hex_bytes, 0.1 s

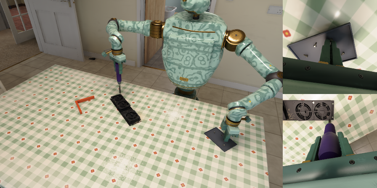R -144 607 1110, 0 100 0, -68 0 73, 37. L 466 806 714, 0 100 0, -7 0 -100, 3. Base. Camera 821, 0 58 81, 100 -1 0

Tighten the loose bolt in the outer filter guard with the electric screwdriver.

80980380F800800800C06800800800800800800F38800800800
